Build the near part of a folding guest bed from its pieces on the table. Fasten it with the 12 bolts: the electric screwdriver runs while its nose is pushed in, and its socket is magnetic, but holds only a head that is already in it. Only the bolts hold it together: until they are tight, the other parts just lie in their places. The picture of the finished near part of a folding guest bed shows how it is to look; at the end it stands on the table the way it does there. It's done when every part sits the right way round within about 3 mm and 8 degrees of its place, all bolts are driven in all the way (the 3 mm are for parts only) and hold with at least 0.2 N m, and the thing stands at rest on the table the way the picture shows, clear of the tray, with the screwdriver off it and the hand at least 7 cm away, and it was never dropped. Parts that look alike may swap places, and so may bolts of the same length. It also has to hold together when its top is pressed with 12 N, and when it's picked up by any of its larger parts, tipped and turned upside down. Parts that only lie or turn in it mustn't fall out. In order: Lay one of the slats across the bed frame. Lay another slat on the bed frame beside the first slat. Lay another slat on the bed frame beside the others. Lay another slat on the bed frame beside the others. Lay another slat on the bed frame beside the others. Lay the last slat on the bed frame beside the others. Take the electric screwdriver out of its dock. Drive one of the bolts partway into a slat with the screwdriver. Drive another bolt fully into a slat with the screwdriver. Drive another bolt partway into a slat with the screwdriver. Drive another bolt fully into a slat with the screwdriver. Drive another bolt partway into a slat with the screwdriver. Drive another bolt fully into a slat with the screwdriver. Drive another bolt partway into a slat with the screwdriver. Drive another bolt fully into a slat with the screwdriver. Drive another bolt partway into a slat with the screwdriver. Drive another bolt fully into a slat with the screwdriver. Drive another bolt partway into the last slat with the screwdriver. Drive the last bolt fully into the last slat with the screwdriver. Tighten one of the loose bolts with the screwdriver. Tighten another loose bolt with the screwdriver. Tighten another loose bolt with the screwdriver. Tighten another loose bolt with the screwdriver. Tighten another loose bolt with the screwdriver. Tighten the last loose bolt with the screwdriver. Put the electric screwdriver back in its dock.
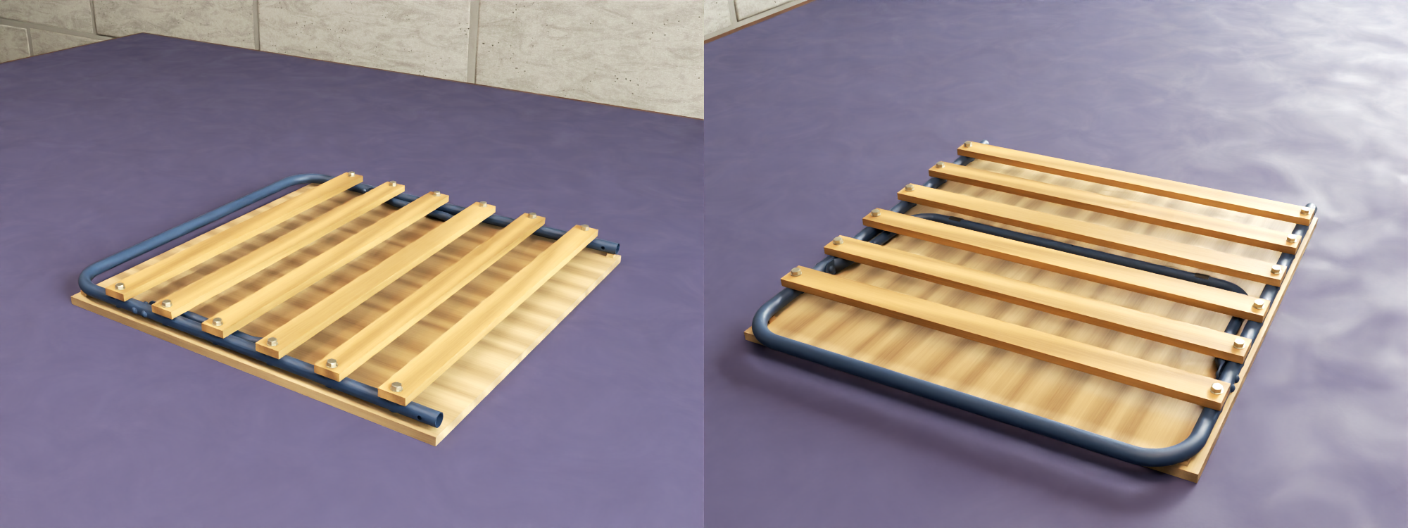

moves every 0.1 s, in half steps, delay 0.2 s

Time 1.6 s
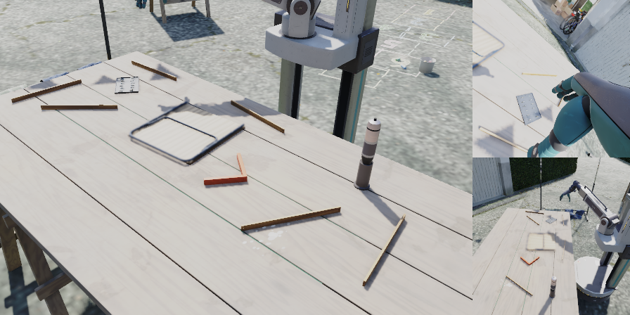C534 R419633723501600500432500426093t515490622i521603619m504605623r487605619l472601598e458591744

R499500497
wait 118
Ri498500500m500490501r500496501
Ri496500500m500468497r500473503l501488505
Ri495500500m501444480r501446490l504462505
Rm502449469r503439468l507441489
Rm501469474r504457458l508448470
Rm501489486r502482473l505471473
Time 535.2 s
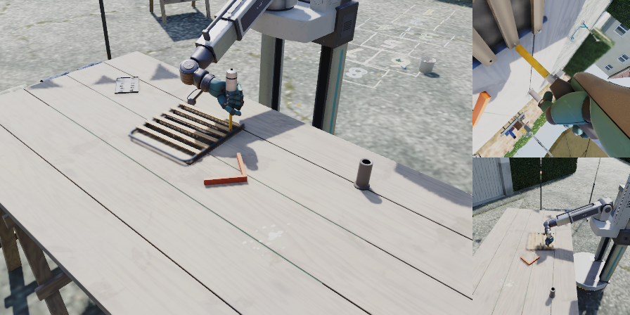C534 R505680586537513408588526539000t536566601i519531574m505529574r492526570l479527570e476653640

R494500500r500503482
R492500499
Rl504500479
R500500500
R503500503
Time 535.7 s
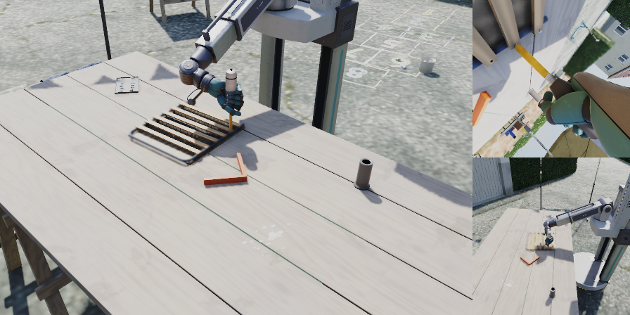C534 R504680586537513408588526539000t536566601i519531574m505529574r492526570l479527570e476653640

R505500504
R501500503t498504498
R496500499r499503483
R493500495
R494500494t498504499
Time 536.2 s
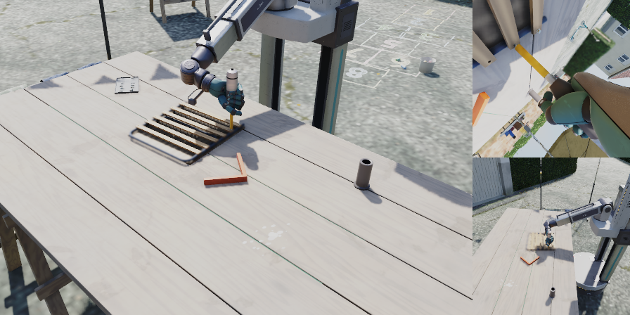C534 R505680586537513408588526539000t536566601i519531574m505529574r492526570l479527570e477653641

R497500497
R499500502
R499500504
R498502506r500503483l503500479
hold
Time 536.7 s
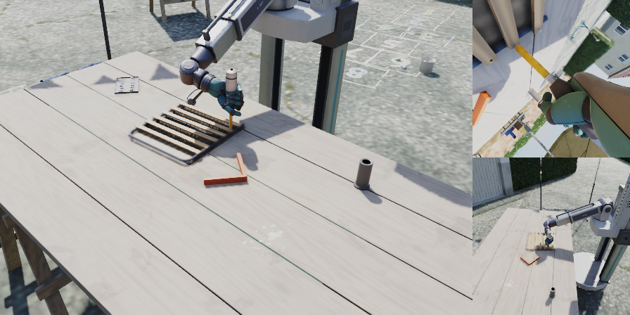C534 R505680586537513408588526539000t537565603i519531574m505529574r491526570l479527570e476653640

R498500499t497505497
hold
hold
hold
Rt498505497r501503483l504500479
hold
Ri501501489m500500499
hold
Rt498505496
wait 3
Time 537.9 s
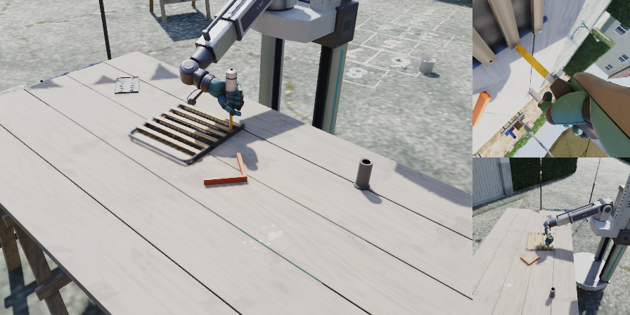C534 R505680586537513408588526539000t536566601i519532574m505529574r492526570l479527570e476653640

Rr500503483
R497500503t498504498
R494500504
R496500501
R501500496i500500489
R506500496t498503499
R506500496
R501502498r499503482
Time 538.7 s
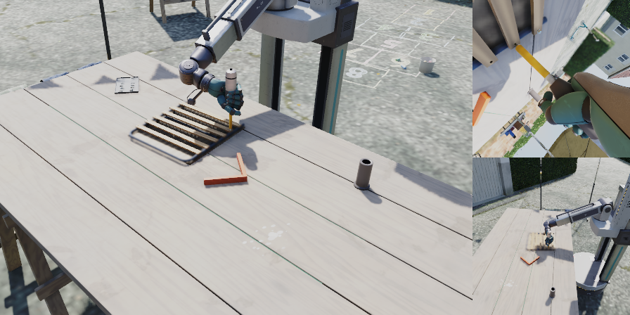C534 R505680586537513408588526539000t536566601i519532574m505529574r492526570l479527570e476653640

R496502501
R491502501t497504498i501500489
R492500499
R496500499
R501500498
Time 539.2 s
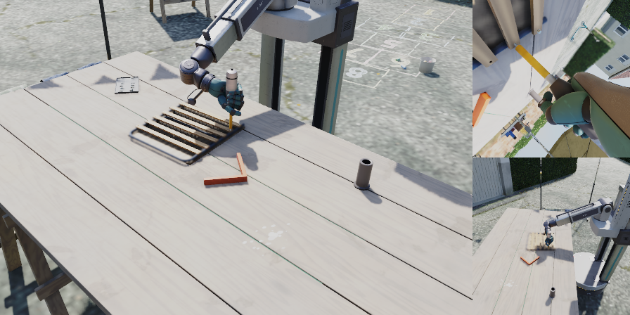C534 R505680586537514408588526539000t536565602i519532574m505529574r491526570l479527570e476653640

R504500499r500503483
R506500502m501500498
R502502501
R496502499
R493500495t498504498l503500478
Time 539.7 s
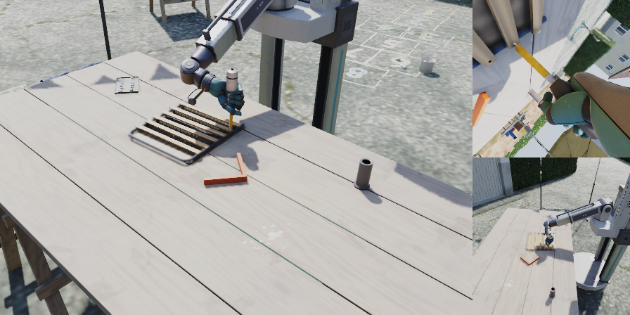C534 R505680586537514408588527539000t536565602i519532574m506529574r491526570l479527570e477653640

R494500494
R497500497m500500498
R499502502r501503483l504500478
R501502504m499500498
R501500504
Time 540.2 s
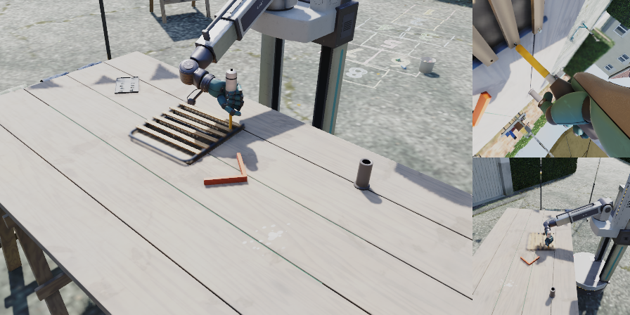C534 R505680586537514408588526539000t536565602i519532574m506529574r491526570l479527570e476653640

R499500502
R499500497
R498502495
R500502494
R499500497r500503483
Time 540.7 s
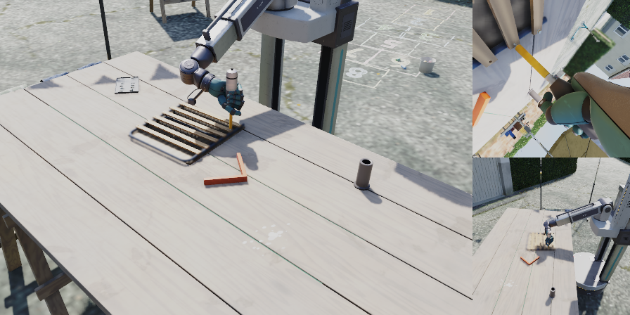C534 R505680586537513408588527539000t536565602i519532574m505529574r492526570l479527570e476653640

R497500501
R495500502
R495500502t498504497
R497500501m501499499
R501500498
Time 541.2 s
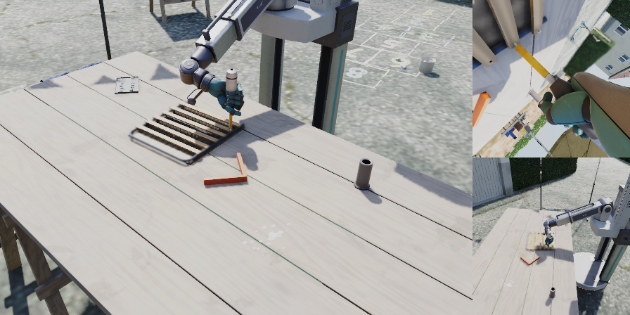C534 R505680586537514408588526539000t536565602i519532574m505529574r492526570l479527570e476653640

hold
hold
Rr499503483
hold
Rt499504499m500500498
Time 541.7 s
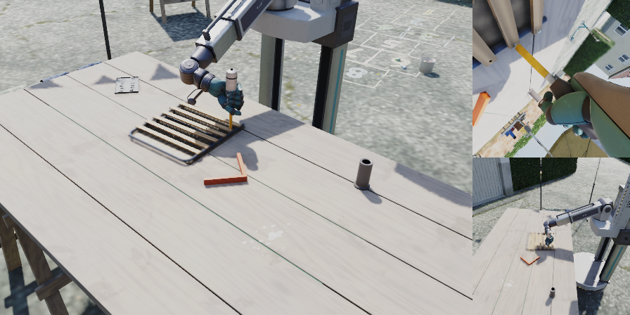C534 R505680586537514408588526539000t537565602i519532574m506528574r491526570l479527570e476653640

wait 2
Ri501500489m499500499
Rr500503483
hold
R498496499t498505497
R499492497m500501498
R497496497
R496502499
R498504499
R497504501m501500499
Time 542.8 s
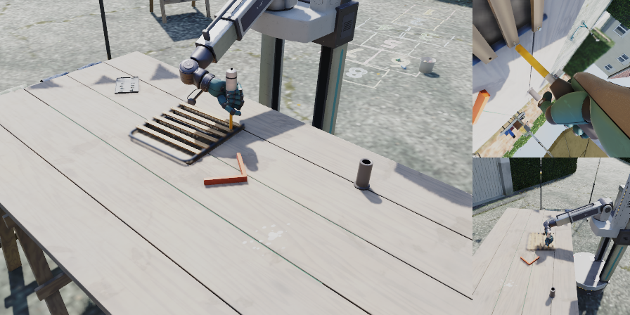C534 R505679585537513408588526539000t537565602i519532574m505529574r492526570l479527570e476652640

R494504500
hold
R497500501t497505497r501503483
R502500501l504500479
R506502502
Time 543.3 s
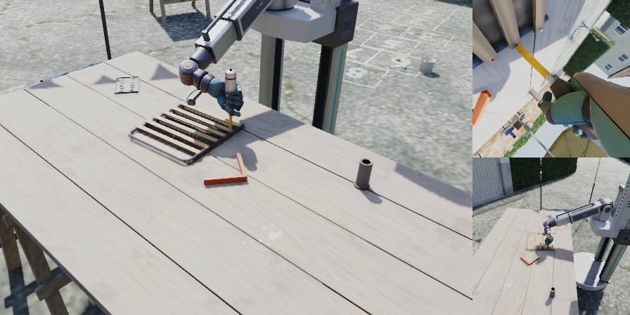C534 R504680585537513408588526539000t537565602i519532574m506529574r492526570l479527570e476653640

hold
R499502502m500499498
R494500498r500503483
R491500495
Rt498504497
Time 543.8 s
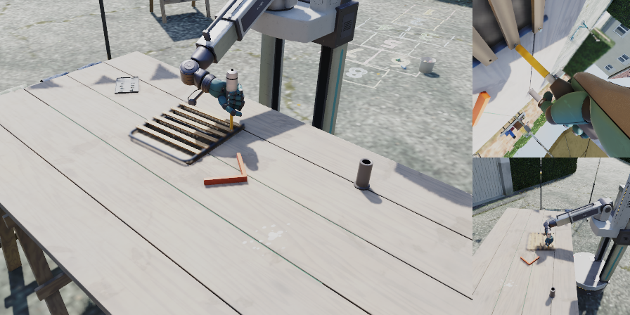C534 R505680585537513408588526539000t536565602i519532574m506529574r492526570l479527570e476653640

R497500501
R501500504m499500498
R502500507
hold
R497502501r499503483
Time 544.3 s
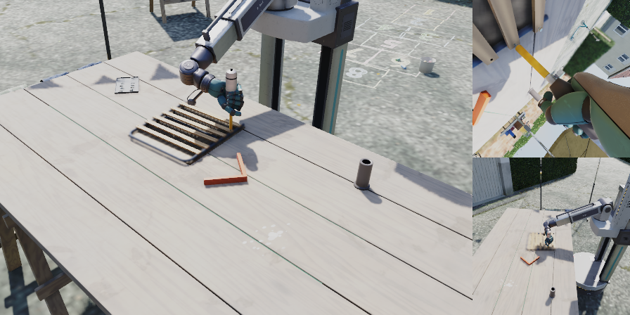C534 R505680585537513408588526539000t536566601i519531574m505529574r492526570l479527570e476653640

R497500497
R498500493
R498500493m501500499
R498500499
R496500505r500503483
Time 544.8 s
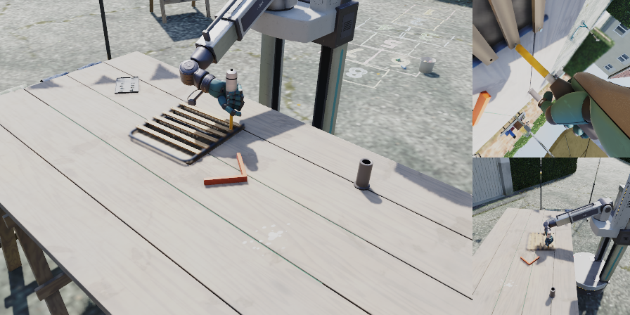C534 R505680585537513408588526539000t536566601i519531574m505529574r491526570l479527570e476653640

R495500507l503500479
Rt498503499
R497500501
R499500496
R502500494
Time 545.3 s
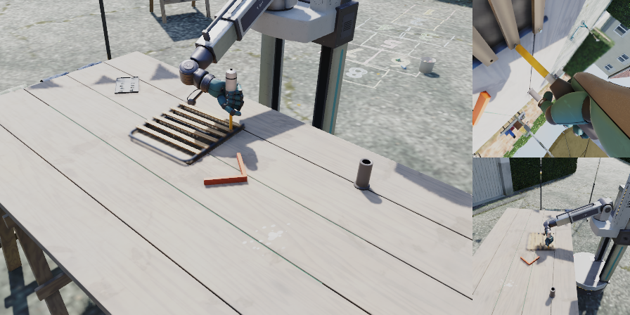C534 R505680586537513408588526539000t536565601i519531574m506529574r492526570l479527570e476653640

hold
R497500501l504500479
R495500502
R493502502
hold
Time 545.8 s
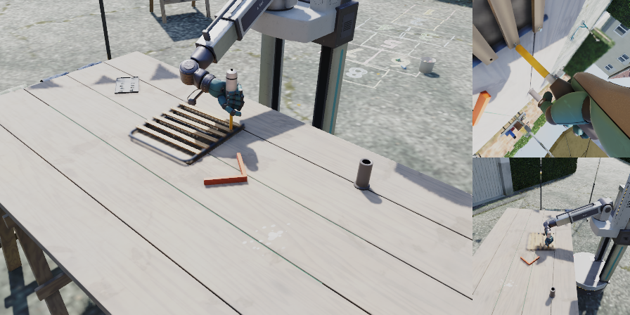C534 R505680585537513408588526539000t537565602i519531574m506529574r492526570l479527570e476653640

Rr501503483
R500500500
Rm499500498
hold
hold
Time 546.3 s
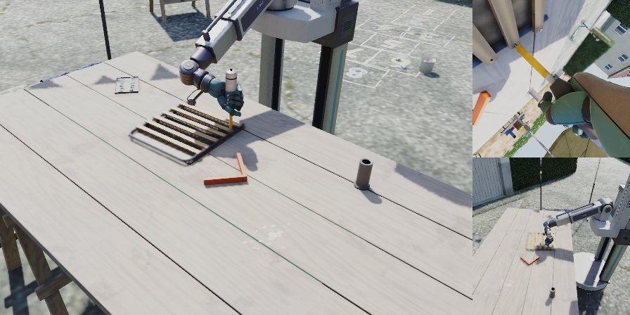C534 R505680585537513408588526539000t537565602i519531574m506529574r492526570l479527570e476653640

Rr500503483
Rt497504498
Ri500500488m501501498
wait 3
R497498501
R499494502m500500498
R499492502
Rl504501480
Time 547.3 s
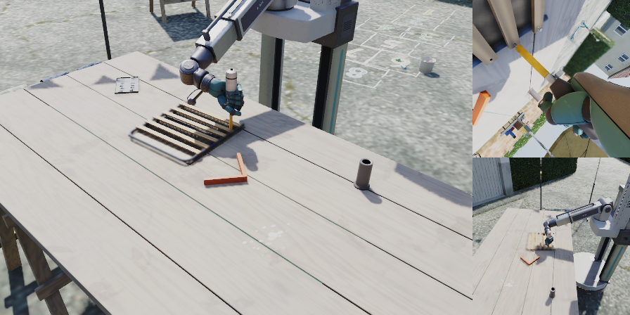C534 R505679585537513408588526539000t536565602i519532574m506529574r492526570l479527570e476653640

R499498502i501499488
R501500504
R499502504m500499499r499503483
R497504501
R496504499
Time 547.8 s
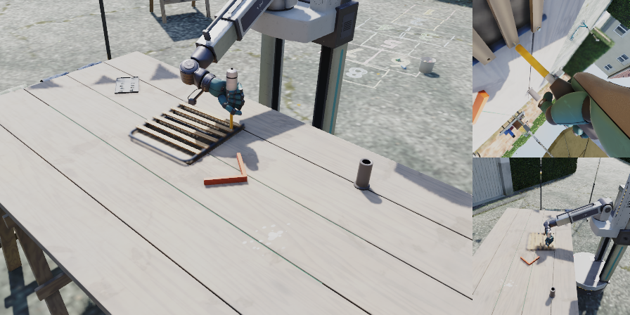C534 R505679586537512408588526539000t536565602i519531574m506529574r492526570l479527570e476653640

R495502496i501500488
Rm500500498r500503483
R499500502t498504497
R502500505
R504500508l503500480
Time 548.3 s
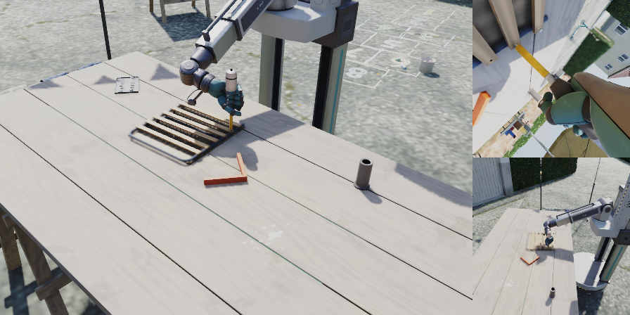C534 R505680585537513408588526539000t536565602i519531574m506529574r491526570l479527570e476653640

R501500504
R496500499
R495500496
R496500492
R498498495t499504498
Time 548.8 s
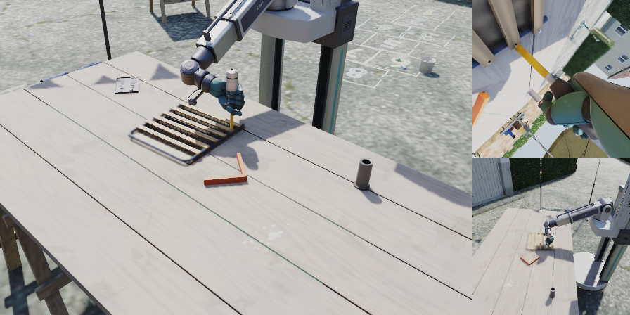C534 R505680586537513408588526539000t536565601i519531574m506529574r491526570l479527570e477653641

R497498501
R498498506
R495500507
Rt498505498
R498500499r501503483
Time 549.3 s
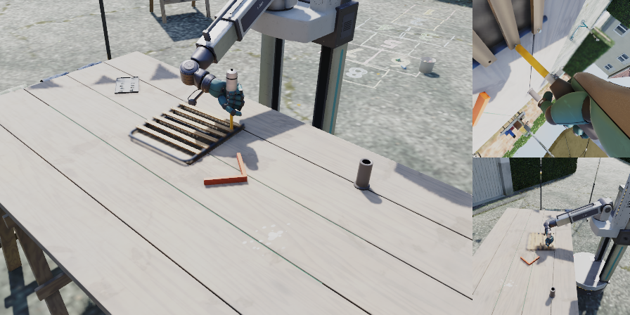C534 R505680586537513408588526539000t537565601i519531574m506529574r492526570l479527570e476653640

R501500496
R502500494l504501480
Rr500503483
R497498501
R494498504
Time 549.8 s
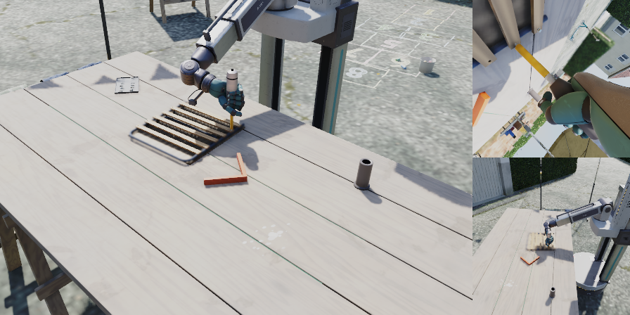C534 R505680586537513408588526539000t537565602i519531574m506529574r492526570l479527570e477653640

R492498504
hold
R498500499
R502500501
R504500501i501501488
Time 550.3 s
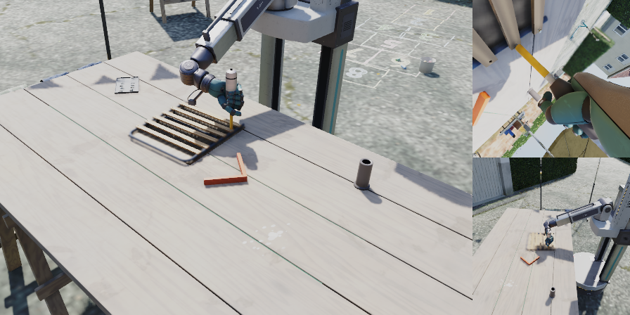C534 R505680586537512408588526539000t537565602i519531574m506529574r492526570l479527570e476653641

hold
R498500499t497505497
R494500498
R492500497l503500480
Rm500501498r499503483
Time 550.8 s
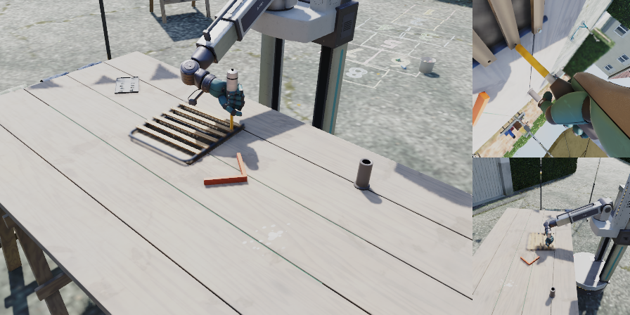C534 R505680586537513408588526539000t537565602i519531574m506529574r492526570l479527570e477653640

R497498501
R499500502
Rm500500498
Rr500503483
hold
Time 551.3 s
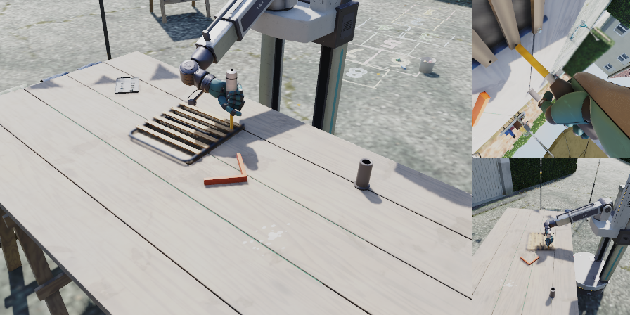C534 R505680586537513408588526539000t536566602i519532574m506529574r491526570l479527570e476653640

Rt498504498
hold
hold
Rm500499498l504501480
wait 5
R498502499
hold
R498502499i500500488
R499502497r501503483
R499504497
hold
Rr500503483
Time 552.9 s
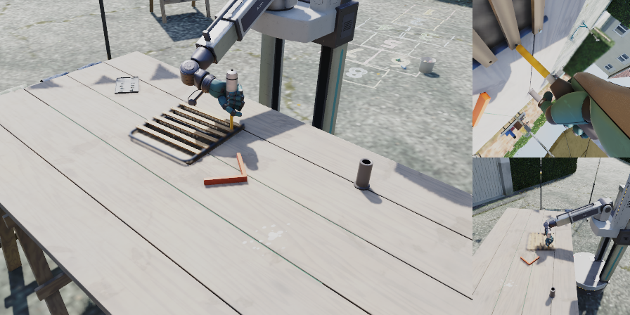C534 R505680586537513408588526539000t536565602i519532574m505529574r492526570l479527570e476653640

hold
R499502497
R499504497
Rm500500499
R498502499
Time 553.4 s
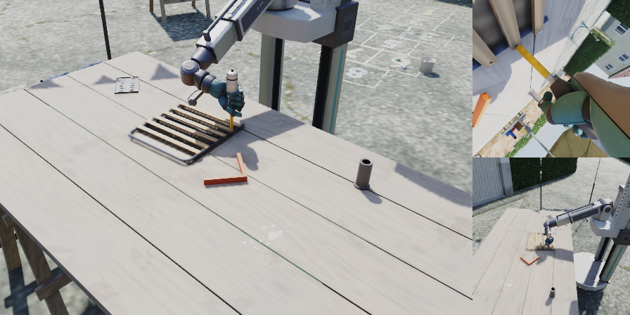C534 R505680585537514408588526539000t536565602i519532574m505529574r492526570l479527570e477653640

R498502499
Ri501500487l503500481
R498504499
hold
hold
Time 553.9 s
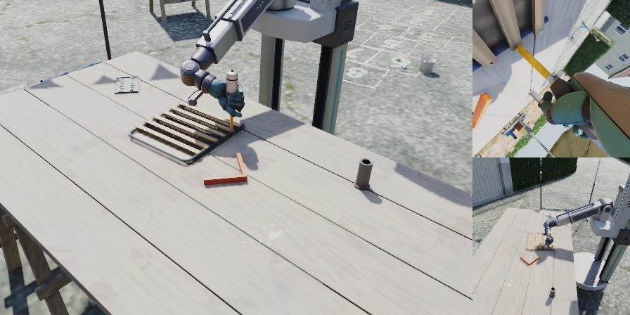C534 R505681586537514408588526539000t536565602i519531573m505529574r492526570l479527570e477654640

Rt497503498
R498504499
hold
hold
Rr499503483
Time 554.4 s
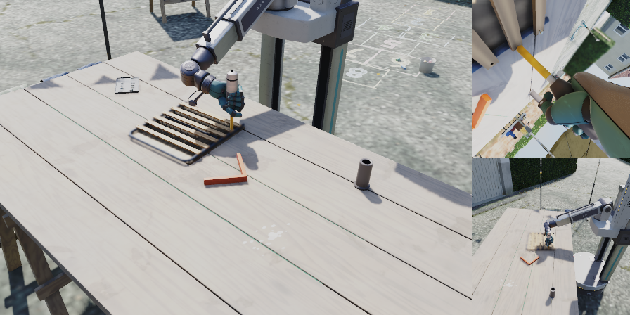C534 R505681586537514408588526539000t536565602i519531573m505529574r492526570l479527570e477654640

Rt498504498
hold
Rr500503483
Rm500501498
hold
